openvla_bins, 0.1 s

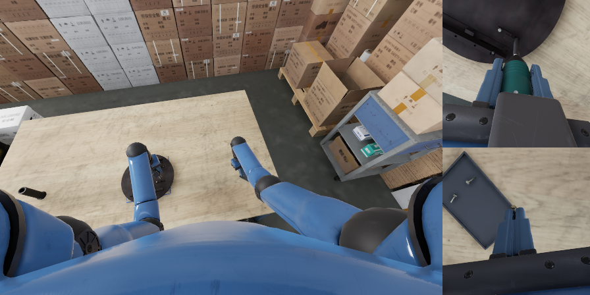R 120 148 978, 16 74 65, -88 40 -25, 2. L -342 127 881, 1 50 87, 86 -45 25, 36. Base. Camera 993, 0 -50 -87

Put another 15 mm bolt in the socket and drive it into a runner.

121 128 126 122 145 153 1 128 128 128 128 128 128 72 128 128 128
